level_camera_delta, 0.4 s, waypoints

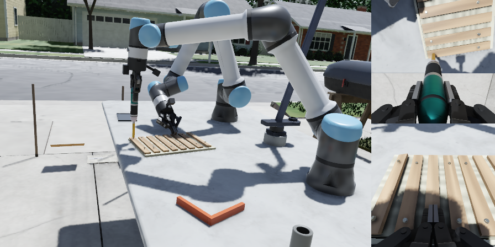R -23 407 1362, 40 52 -75, -88 0 -47, 0. L -187 245 1267, -4 100 -1, 31 1 -95, 29. Camera 443, 2 26 96, 100 -7 0

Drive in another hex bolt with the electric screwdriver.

R501506500502500500500 L500507500500500500490
